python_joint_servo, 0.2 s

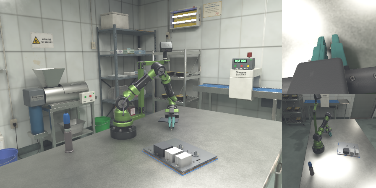R joints -48 45 31 108 -79 97 140, 197 262 790, 36 -59 -72, -86 -50 -1, 13. Camera 948 -901 1259, -65 74 -18, 75 66 -2
arm.servo_j([-0.839, 0.783, 0.547, 1.883, -1.384, 1.685, 2.443])
arm.gripper.move(0.013)

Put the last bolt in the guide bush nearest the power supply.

arm.servo_j([-0.932, 0.852, 0.484, 1.820, -1.442, 1.804, 2.418])
